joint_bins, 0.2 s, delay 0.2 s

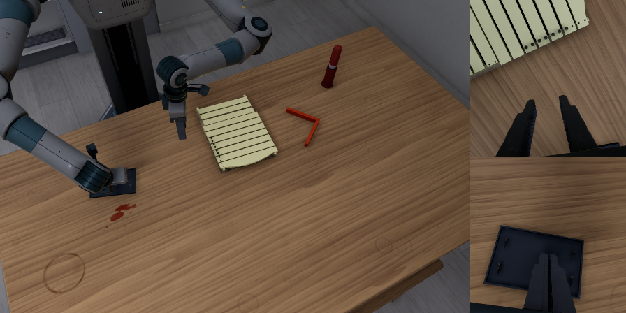R joints 83 31 -108 67 -63 85 48, 606 -228 32, -46 17 -87, 29 96 3, 2. L joints 73 18 -75 99 -105 102 145, 582 28 123, 0 0 -100, 93 -38 0, 36. Torso joints 686. Base. Camera 1363 -198 1133, -50 27 -82, 46 89 2

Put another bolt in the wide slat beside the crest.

124 139 139 153 121 106 104 0 127 128 127 128 127 127 128 72 128 128 128 128
